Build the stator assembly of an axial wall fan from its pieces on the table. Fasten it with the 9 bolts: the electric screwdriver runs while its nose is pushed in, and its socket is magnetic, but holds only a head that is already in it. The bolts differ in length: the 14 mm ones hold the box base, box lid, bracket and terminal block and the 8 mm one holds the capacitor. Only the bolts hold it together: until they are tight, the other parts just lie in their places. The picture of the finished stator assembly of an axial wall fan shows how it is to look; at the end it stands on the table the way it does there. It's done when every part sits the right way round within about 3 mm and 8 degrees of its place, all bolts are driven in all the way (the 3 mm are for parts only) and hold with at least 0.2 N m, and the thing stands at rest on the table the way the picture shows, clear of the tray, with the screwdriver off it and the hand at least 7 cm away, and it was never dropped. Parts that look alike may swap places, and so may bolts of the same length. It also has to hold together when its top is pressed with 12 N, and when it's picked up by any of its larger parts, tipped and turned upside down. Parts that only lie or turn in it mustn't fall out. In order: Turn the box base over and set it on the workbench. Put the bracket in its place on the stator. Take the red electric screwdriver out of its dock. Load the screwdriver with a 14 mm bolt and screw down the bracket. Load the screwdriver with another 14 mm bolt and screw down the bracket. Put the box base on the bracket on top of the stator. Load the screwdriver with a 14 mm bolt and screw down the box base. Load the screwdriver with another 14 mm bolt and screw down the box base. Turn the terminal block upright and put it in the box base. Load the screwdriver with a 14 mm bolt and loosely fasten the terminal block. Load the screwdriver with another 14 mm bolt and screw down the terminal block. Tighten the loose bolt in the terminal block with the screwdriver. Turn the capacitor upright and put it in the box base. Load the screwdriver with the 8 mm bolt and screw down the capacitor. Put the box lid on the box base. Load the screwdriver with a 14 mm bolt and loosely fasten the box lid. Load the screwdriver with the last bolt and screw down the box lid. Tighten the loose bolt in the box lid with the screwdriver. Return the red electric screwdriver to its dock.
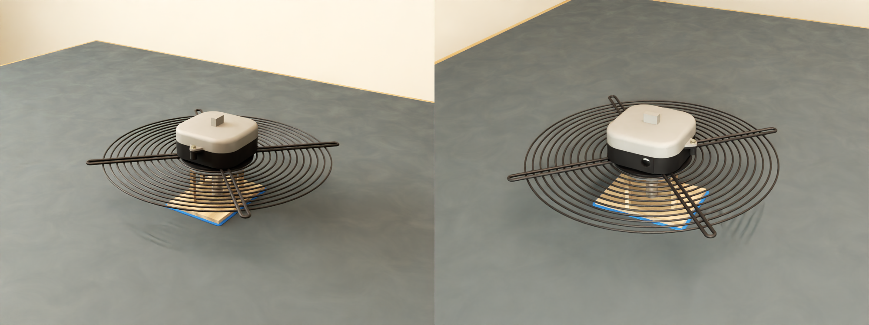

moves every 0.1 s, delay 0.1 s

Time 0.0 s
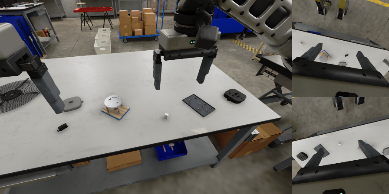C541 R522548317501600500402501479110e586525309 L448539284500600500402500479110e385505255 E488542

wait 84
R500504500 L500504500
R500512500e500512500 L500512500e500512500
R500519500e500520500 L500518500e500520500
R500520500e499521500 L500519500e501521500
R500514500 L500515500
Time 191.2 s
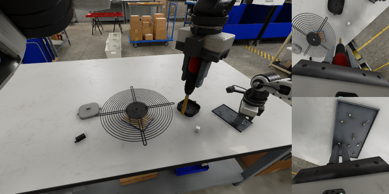C539 R603613339500600499559500580010e617538272 L532547324500600499563500423035e468495292 E500540

R500503499500499500490
hold
R499504499
hold
hold
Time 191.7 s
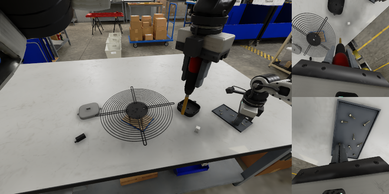C539 R603614340500600500559500581002e617538272 L532547324500600500563500423035e468495292 E500540

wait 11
R500503499
hold
hold
R500499499
R499491499
R495480498500499503500
R487471495500497508500
R473472493501493516500
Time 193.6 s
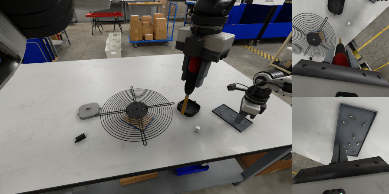C539 R601608339497600500558502582002e618537271 L532547324500600499563500423035e468495292 E500540

R459480491502489526500
R450487489503487533500
R447488489506486535500
R447488489508487536500
R448487487509488536500
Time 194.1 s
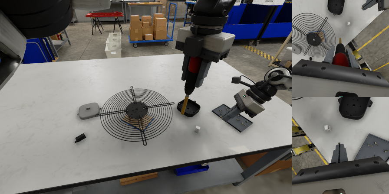C539 R577598333447585500532520593002e621538264 L532547324500600499563500423035e468495292 E500540

R450486487511489536500
R452485488513491536500
R453484489513493536500
R454484489513495534500e494523499
R459487490511497528500
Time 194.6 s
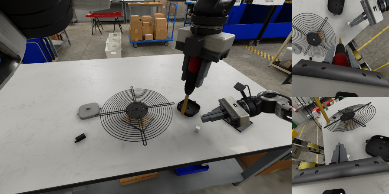C539 R551590327406534500504510599002e621548260 L532547324500600499563500423035e468495292 E500540

R465490494508498518500
R473494498504499510500
R481498500
R489500500
R495500500
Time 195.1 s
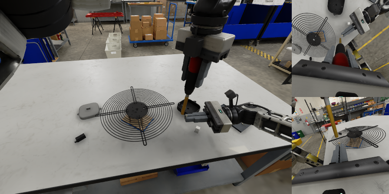C539 R536586325401510500500500600002e618556262 L532547324500600499563500423035e468495292 E500540

hold
hold
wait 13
R498498499
R493494496
R491493496
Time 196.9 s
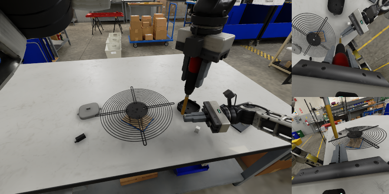C539 R535586325401511500500501600002e617557262 L532547324500600499563500423035e468495292 E500540

R494494498501500500500
R497496499
R499496500
hold
R499498502
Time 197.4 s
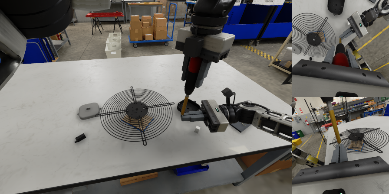C539 R532584324401511500500500600002e618556262 L532547324500600500563500423035e468495292 E500540

hold
R498499499
R499499497
R501499497
R502499498 L501500500501494500500
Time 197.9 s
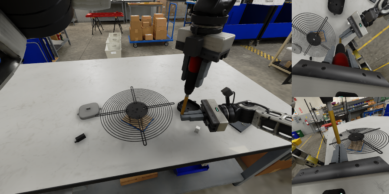C539 R531583324401511500500500600002e618556262 L532547324500600499563500423035e468495292 E500540

R502499500 L500500500501481500500
R500499501 L500500500501471500500
R498499501 L500500500501468500500
R498499500 L501500500500468501500
R499499498 L502500499500467500500
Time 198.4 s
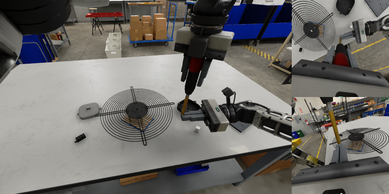C539 R532583324401511500500500600002e618556262 L533547324500600500587500451035e468494291 E500540

R500500498 L502501499500467499500
R501500499 L501501500501468499500e501494495
R501500501 L501500500500468499500
L501499500501468499500
R499500502 L501499500500467499500
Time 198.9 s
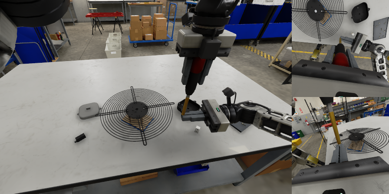C539 R532583323401511500500500600001e618555262 L533547324499600499600501510035e470492289 E500540

R498499501 L501499500500467499500
R499499500 L501499500500468499500
L501499499500468499500
R500499499 L501500499500478499500
R500499500 L501500500500499499500
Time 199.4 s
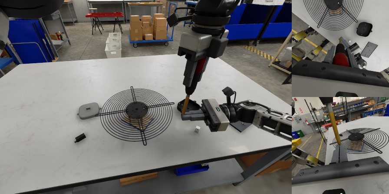C539 R532583324401511500500500600001e618556262 L533547324499600500576501565035e472489287 E500540

L501499500500508499500
R499499500 L501499500500499499500
L501500499500494499500
L502500499500502499500
R500499500 L502500500500506498500
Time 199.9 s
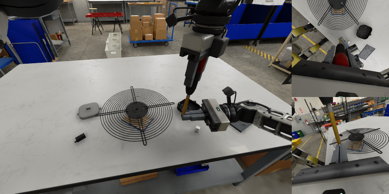C539 R532583323401511500500500600002e618555262 L533547324499600500573501569035e472489287 E500540

L501500500499501498500
R499500500 L501500500499498498500
R499501500 L501500500500499499500
L501500500500501499500
hold
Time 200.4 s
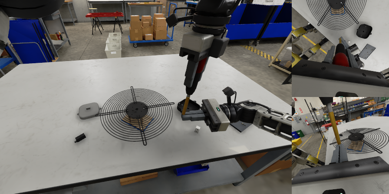C539 R532583323401511500500500600002e618555262 L533547324499600500575501567035e472490287 E500540

L501499500
hold
hold
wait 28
R499499500500500500514
R500500500500500500512e501496502
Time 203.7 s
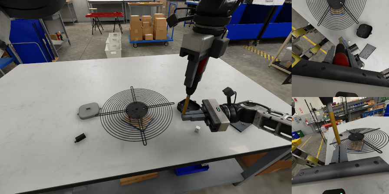C539 R532583323401511500500500600002e618556262 L533547324499600500575501566035e472490287 E500540

R500500500
hold
hold
R508499500 L493496502500503500500
R520499499500500499500 L482491505500508500500e485491500
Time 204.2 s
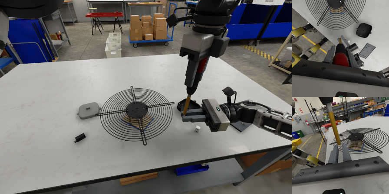C539 R532582323401511500500500600014e618554262 L533547324500600500576500565035e472490287 E500540

R531502506503500491500 L475491507500517500500
R539507516507500479500 L474496507500527500500
R542511524510499470500 L475500508500532500500
R543513528511499464500 L476500507500534500500
R543514530511497460500 L477499506500535500500
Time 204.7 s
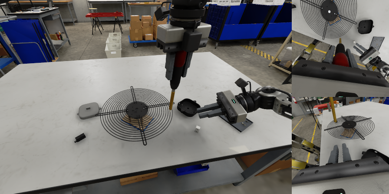C539 R551586331410543503497489599014e621547261 L520545328500600500596500528035e460487289 E500540

R544513531510495459500 L477499507500534500500
R545512531509494459500 L477499508500534500500
R546511531508493459500 L476497508500534500500
R547511531506492459500e481482529 L476496507500535500500
R549511532504491459500 L475497507500535500500
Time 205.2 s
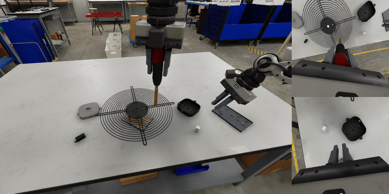C539 R576593347463593508475482595014e617538272 L508544332500600500593500464035e448490293 E500540

R545512529502491462500 L475500508500532500500
R537515524500492468500 L473506509500528500500
R524520517500495477500 L471512510500520500500
R511528509500497487500 L468519512500510500500
R503529503 L472520511500504500500
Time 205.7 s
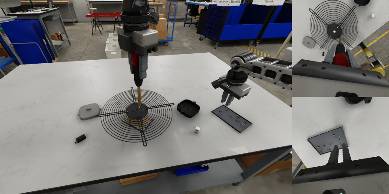C539 R596602360517598508457500590014e605535286 L493549337501600500565500424035e435494295 E500540

R501523501 L480515507
R501513500 L490508502
R500505500 L496503500
hold
hold
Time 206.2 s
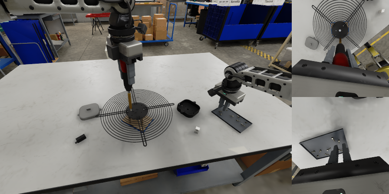C539 R596610361519598508457501590014e602540288 L485556339501600500564499423035e428498295 E500540

R500500500
hold
hold
hold
hold
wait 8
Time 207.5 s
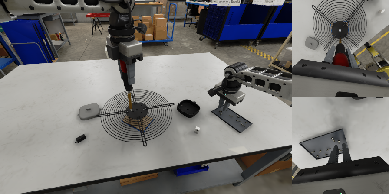C539 R596610361519598508456501590014e602540288 L485556339501600500564499423035e428498295 E500540

hold
hold
hold
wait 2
L501505500
L502510500
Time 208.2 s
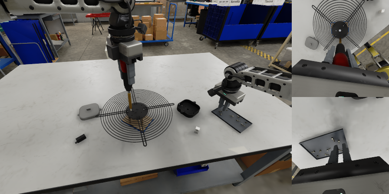C539 R596610361519598508456501590014e602540288 L485556339501600500564499423035e428498295 E500540

L502513500
L501511499
L500506499
hold
L500500500
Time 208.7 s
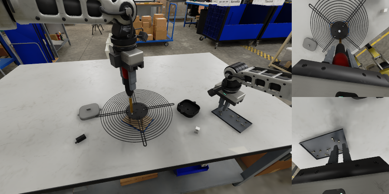C539 R596610361519598508456501590014e602540288 L486561339501600500564499423035e428500297 E500540

hold
hold
hold
hold
L500500500
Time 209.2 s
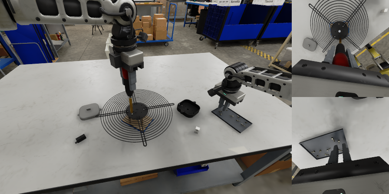C539 R596610361519598508456501590014e602540288 L486561339501600500564499423035e428500297 E500540

L500502500
L499503500
L499503500
hold
L500501500
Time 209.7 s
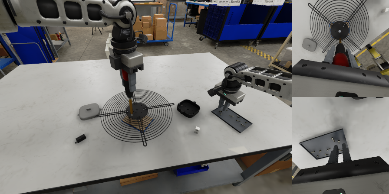C539 R596610361519598508456501590014e602540288 L486563339501600500564499423035e427501297 E500540

hold
L500500500
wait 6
L500500500
L500502500
L500503500
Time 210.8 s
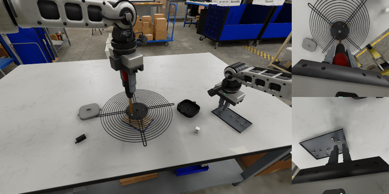C539 R596610361519598508456501590014e602540288 L486564339501600500564499423035e427501297 E500540

L500502500
L500502500
L500502500
L500502500
hold
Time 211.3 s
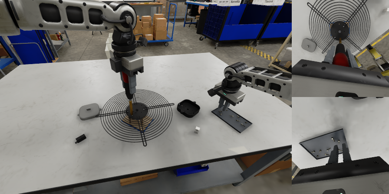C539 R596610361519598508456501590014e602540288 L486565339501600500564500423035e427502297 E500540

L500503500
L500504500
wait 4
L500504500
hold
hold
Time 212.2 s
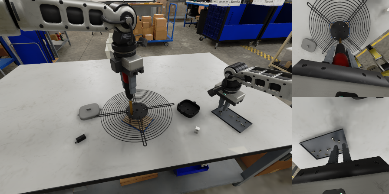C539 R596610361519598508456501590014e602540288 L486565339501600500564500423035e427502298 E500540

hold
hold
hold
hold
hold
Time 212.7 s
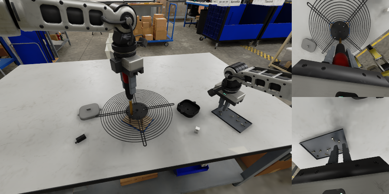C539 R596610361519598509456501590014e602540288 L486565339501600500564500423035e427502298 E500540

L500504500
hold
hold
hold
hold
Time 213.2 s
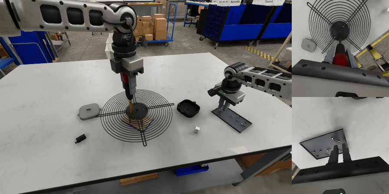C539 R596610361519598509456501590014e602540288 L486566339501600500564500423035e427502298 E500540

hold
hold
hold
hold
Le490537510
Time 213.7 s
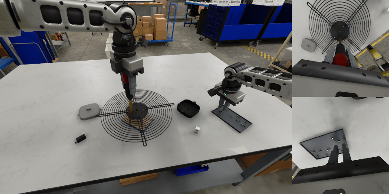C539 R596610361519598509456501590014e602540288 L486566339501600500564500423035e428502298 E500540

hold
hold
L500504500500500500500
hold
hold
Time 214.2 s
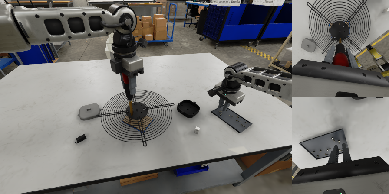C539 R596610361519598509456500590014e602540288 L486566339500600500564500423035e425512300 E500540

hold
L500504500
L500505500
hold
hold
